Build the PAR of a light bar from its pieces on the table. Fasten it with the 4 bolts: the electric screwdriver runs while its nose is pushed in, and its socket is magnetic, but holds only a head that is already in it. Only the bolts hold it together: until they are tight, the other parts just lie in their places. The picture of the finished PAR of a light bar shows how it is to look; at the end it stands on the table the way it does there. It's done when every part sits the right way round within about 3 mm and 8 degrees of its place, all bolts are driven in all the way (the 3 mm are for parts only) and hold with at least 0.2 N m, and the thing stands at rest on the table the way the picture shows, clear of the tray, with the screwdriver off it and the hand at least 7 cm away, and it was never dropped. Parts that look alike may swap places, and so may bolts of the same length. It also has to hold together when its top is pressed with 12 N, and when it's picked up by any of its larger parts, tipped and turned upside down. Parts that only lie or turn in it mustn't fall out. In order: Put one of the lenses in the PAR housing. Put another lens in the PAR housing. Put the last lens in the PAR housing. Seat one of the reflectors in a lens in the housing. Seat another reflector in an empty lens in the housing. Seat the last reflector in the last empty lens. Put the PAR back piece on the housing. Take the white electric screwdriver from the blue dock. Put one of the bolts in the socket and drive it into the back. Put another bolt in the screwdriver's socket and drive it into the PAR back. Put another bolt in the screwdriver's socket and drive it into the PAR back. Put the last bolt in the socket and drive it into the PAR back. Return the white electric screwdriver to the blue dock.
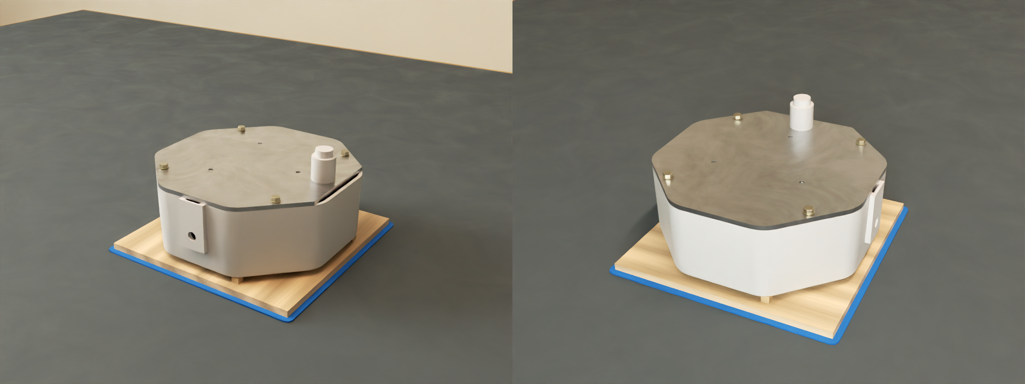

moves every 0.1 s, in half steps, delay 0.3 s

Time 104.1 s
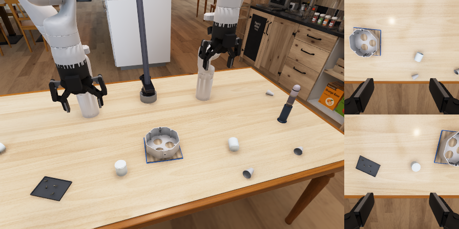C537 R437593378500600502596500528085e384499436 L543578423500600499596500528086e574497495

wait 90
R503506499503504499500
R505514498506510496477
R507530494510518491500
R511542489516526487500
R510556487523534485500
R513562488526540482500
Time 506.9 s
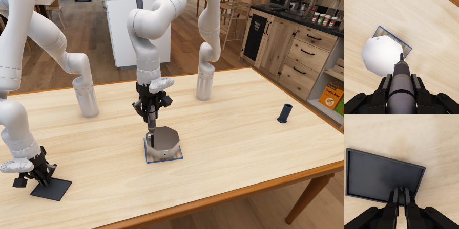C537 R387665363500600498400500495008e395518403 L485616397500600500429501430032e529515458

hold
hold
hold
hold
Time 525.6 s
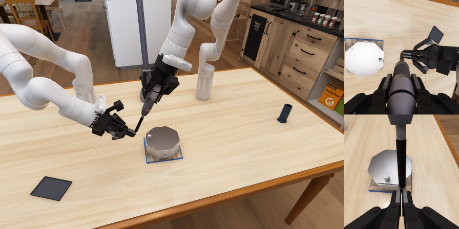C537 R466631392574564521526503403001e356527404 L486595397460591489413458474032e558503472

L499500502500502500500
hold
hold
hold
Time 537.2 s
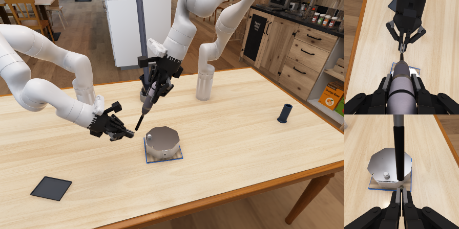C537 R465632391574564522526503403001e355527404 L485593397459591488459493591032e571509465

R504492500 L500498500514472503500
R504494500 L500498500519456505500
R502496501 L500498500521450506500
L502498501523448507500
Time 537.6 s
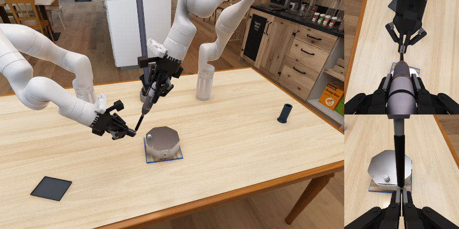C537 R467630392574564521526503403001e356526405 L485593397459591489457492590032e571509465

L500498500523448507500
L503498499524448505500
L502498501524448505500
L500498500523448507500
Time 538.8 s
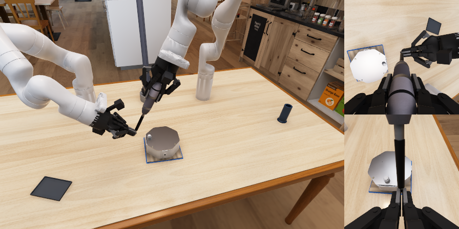C537 R467629392574564521526503403001e356526405 L486594397459591489409458492032e560504472

L503500499498504499500
L503500499498506499500
L500500500496508500500
L500498500
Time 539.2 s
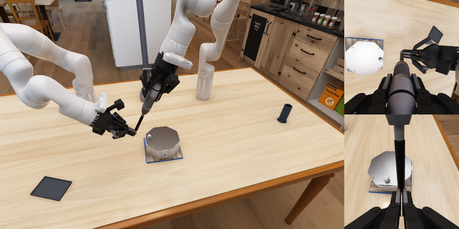C537 R467629392574564521526503403001e356526405 L486594397460591489413458473032e559503472

hold
R500500500 L500498500500502500500
hold
hold
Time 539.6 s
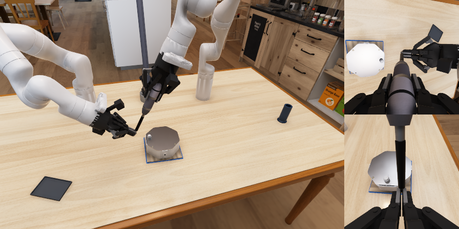C537 R467629392574564521526503403001e356526405 L486594397459591489412458477032e559503472

hold
hold
hold
hold
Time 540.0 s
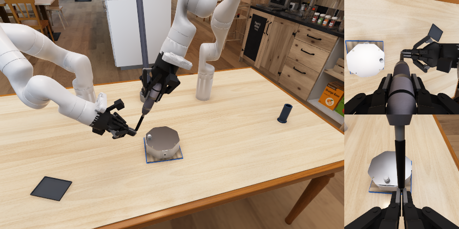C537 R467629392574564521526503403001e356526405 L486594397459591489412458478032e559503472

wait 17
R500498500 L502496501
R502494501 L503492499498502499500
R503494499 L503492499490518498500
L501494498483538495500
L500500500479550494500e520508487
L501500498478552496500
L500498500476552495500
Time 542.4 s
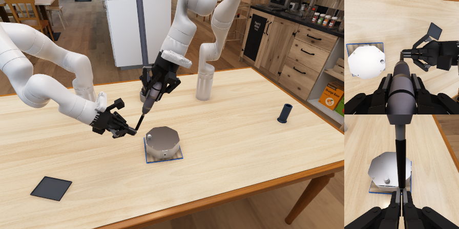C537 R467629391574564521526503403001e356525405 L486593397459591488410458488032e560503472

L502498501476552495500
L499498502476552495500
L503500499477552493500
L500498500476552495500
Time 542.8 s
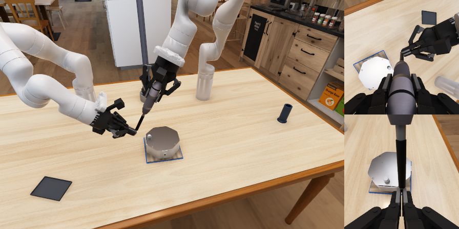C537 R467629391574564521526503403001e356525405 L486593397459591489411464529032e563505470

L500498500476552495500
L500500500477552493500
L497500501479552494500
L498500499478550496500
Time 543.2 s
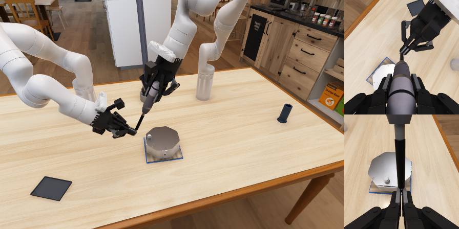C537 R467629392574564521526503403001e356525405 L486593397459591488428476565032e567506468

L500500500478546496500
L500500500486528497500
L500500500496508499500
L500500500502496501500
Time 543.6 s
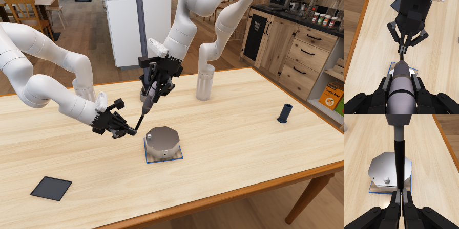C537 R467629391574564521526503403001e356525405 L485593397459590489457491590032e570508466

L499498502504494501500
L499498502504494501500
L500500500504494501500
hold
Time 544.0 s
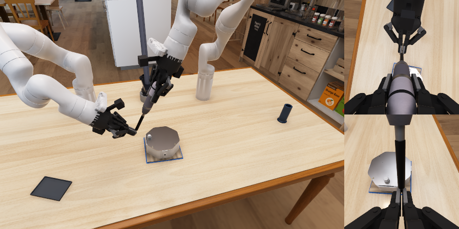C537 R467629391574564521526503403001e357525405 L485593397459590488462495592032e571509465

L500500500500498500500
hold
hold
hold
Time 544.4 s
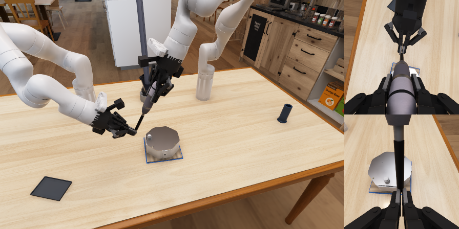C537 R467629391574564521526503403001e357525405 L485593397459590489459492591032e571509465

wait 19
R497502501
R496504500
R493508502
R490510498
R486506497
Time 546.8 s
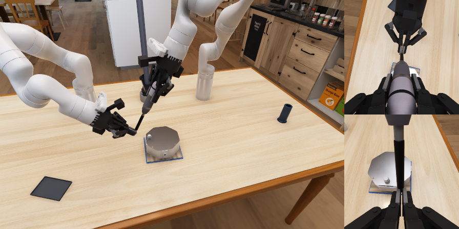C537 R467629392574564521526503403001e357525405 L485593397459590489459493591032e571509465

R485500494
R487498495
R491498496
hold
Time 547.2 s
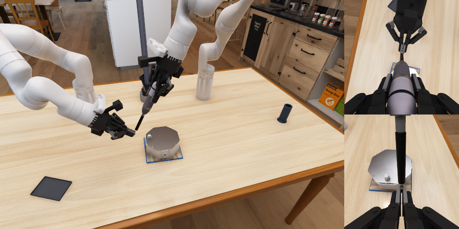C537 R465630391574564521526503403001e355527405 L485593397459590489459493591032e571509465

hold
hold
hold
hold
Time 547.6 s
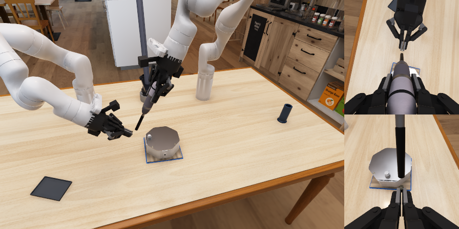C537 R463630391574564521526503403001e354526406 L485593397459590489459493591032e571509465

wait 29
R503500499 L500496500
R506500500 L501494498
R511500504
R513500505
R513498505
R509494504
R507492503
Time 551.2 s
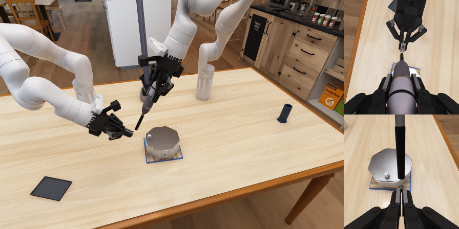C537 R464630391574564521526503403001e354526405 L485592397459590489459493591032e570509465

R504492501 L502498501502496501500
R504492501 L502498501512478503500e499498502
R502492501 L501496503519458505500
R502496501 L499498502523448507500
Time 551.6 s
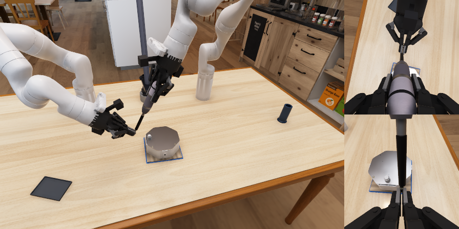C537 R467629392574564521526503403001e356526405 L485592397459590489459493591032e570509465

L497498501523448507500
L498500499523448507500
L498496499522448504500
L500496500522448504500
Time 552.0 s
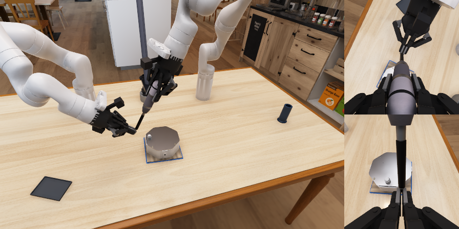C537 R467628392574564521526503403001e356525406 L486592397459590489438481577032e569507467

L502496501521448506500
L503498499523448507500
L501498498523448507500
L501496498522448504500
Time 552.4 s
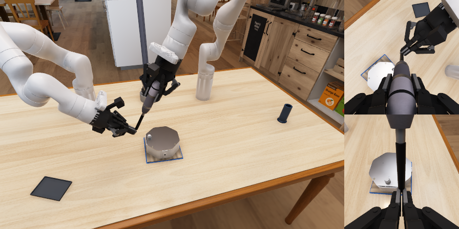C537 R467628392574564521526503403001e356525406 L486593397460591489416468544032e564505469

L502496501521448506500
L502498501522450504500
L503498499519456505500
L500496500510474502500
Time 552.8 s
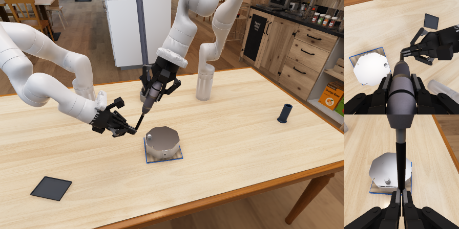C537 R467628392574564521526503403001e356525406 L486593397459591490409459504032e562504471

L500496500501492498500
L500496500496504499500
L503496499496506499500
L503498497496506500500
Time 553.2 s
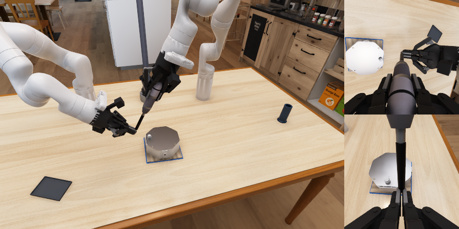C537 R467628392574564521526503403001e356525406 L486593397458590490414457472032e559503472

L501498498496506499500
hold
hold
hold
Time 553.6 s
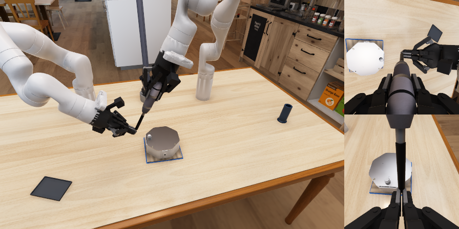C537 R467628392574564521526503403001e356525406 L486593397459591489413458476032e559503472

hold
hold
hold
hold
L500496500
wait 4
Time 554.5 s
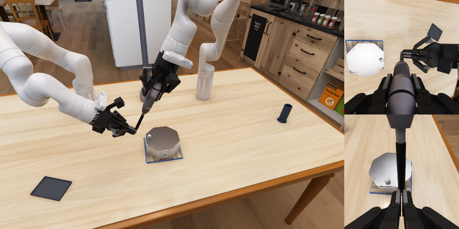C537 R467628392574564521526503403001e356525406 L486593397459591490412458478032e559503472

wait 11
R500502500500500500514
R500502500500500500509
hold
hold
hold
hold
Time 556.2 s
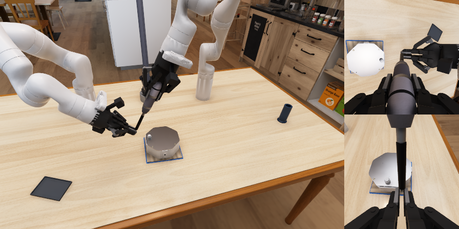C537 R467628392574564521526503403018e356525406 L486593397459591489412458478032e559503472

R496496499 L502496501
R493492497 L506490502
R483484495 L512486507501500498500
R472474495 L521484519502500494500
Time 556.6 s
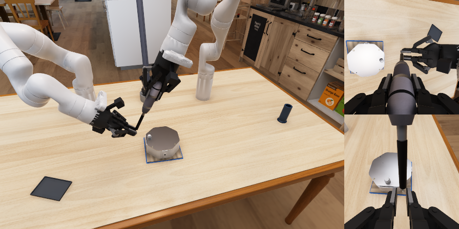C537 R467628392574564521526503403015e356525406 L486593397459591489412458478032e559503473

R469472492 L531498536504500484500
R475478492 L540518557506500474500e489486528
R486488497 L544536573509500467500
R494494498 L546544579509500465500
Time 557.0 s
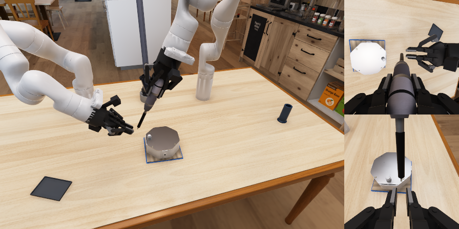C537 R464625391574564521525503403015e354523410 L489590399461592490411460478032e559502475

L545544576509500465500
L538546567509500467500
L527542551508500475500
L517542533506500485500
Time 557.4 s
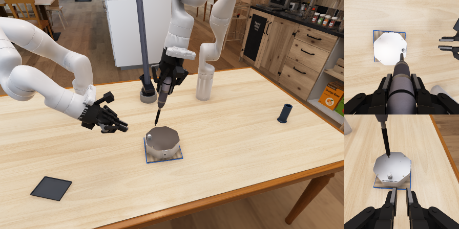C537 R460622390574564521526503403015e353521413 L498596412481598495405480476032e556499481

L509538516503502493500
L500530506501502496500
L497518501
L498510499
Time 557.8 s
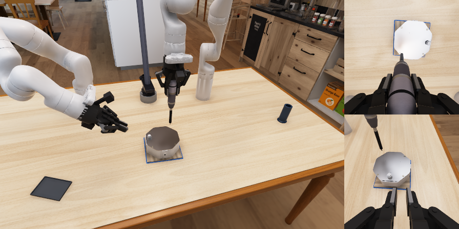C537 R460622390574564521526503403015e353521413 L504606423498600500403498475032e552499482

L499506497
hold
hold
hold
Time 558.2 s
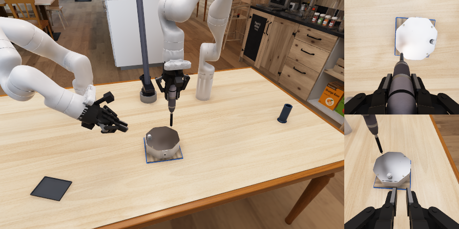C537 R460622390574564521526503403015e353521413 L504611424500600500403500476032e551500480

hold
hold
hold
hold
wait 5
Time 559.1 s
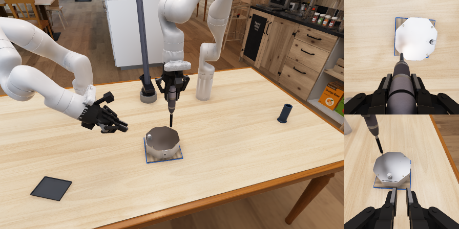C537 R460622390574564521526503403015e353521413 L504611424500600500403500476032e551500480

hold
hold
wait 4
L500500500
L500506500
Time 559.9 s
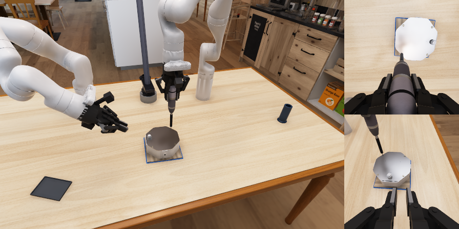C537 R460622390574564521526503403015e353521413 L504611424500600500403500476032e551500480

L501510503
L501508503
L502504501
L501502498
L501502498
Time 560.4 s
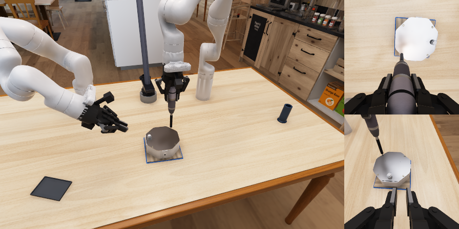C537 R460622390574564521526503403015e353521413 L504613424500600500403500476032e551500479

hold
hold
L500500500
hold
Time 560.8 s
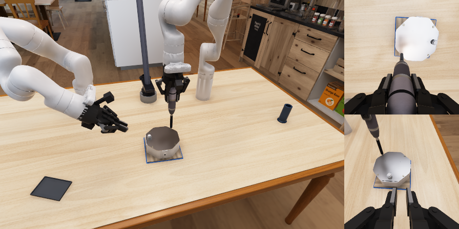C537 R460622390574564521526503403015e353521413 L504613424500600500403500476032e551500479

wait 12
L500500500
L499502502
L497504501
L498504499
L501504498
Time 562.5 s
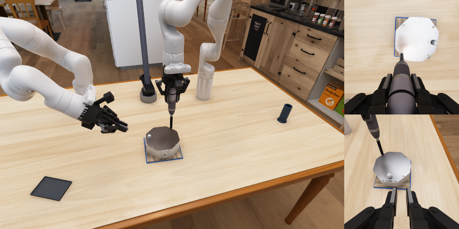C537 R460622390574564521526503403015e353521413 L504614424500600500403500476032e551500479

L502506501
L502508501
L501510503
L502510501
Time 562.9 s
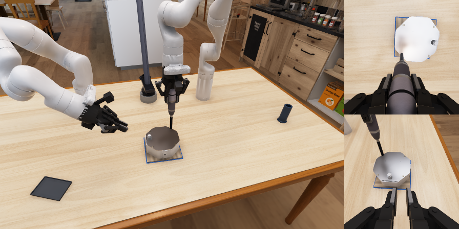C537 R460622390574564521526503403015e353521413 L504615424500600500403500476032e550500478

L502512501
hold
hold
hold
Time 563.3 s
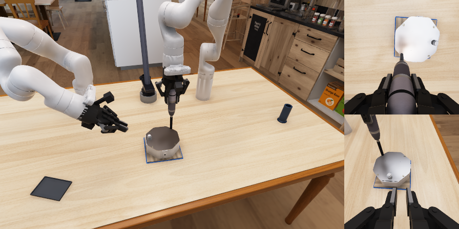C537 R460622390574564521526503403015e353521413 L504615424500600500403500476032e550500478

hold
L501510503
hold
hold
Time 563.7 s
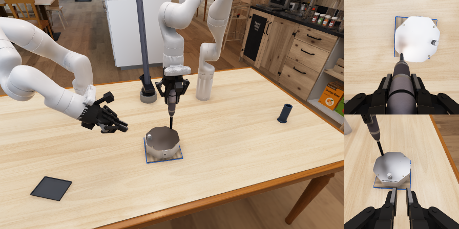C537 R460622390574564521526503403015e353521413 L504615424500600500403500476032e550500478

hold
L500510500
hold
hold
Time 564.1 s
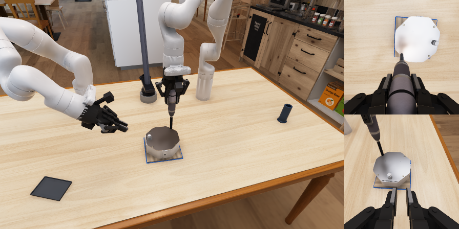C537 R460622390574564521526503403015e353521413 L504616424500600500403500476032e550500478

hold
hold
hold
hold
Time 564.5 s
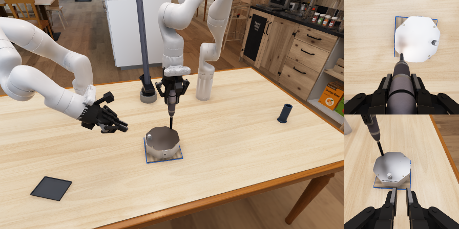C537 R460622390574564521526503403015e353521413 L504616424500600500403500476032e550501478

hold
hold
hold
L500510500
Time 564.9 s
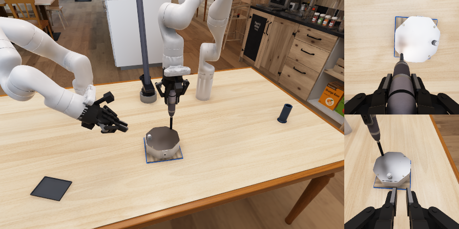C537 R460622390574564521526503403015e353521413 L504616424500600500403500476032e550501478

hold
hold
L501510503
hold
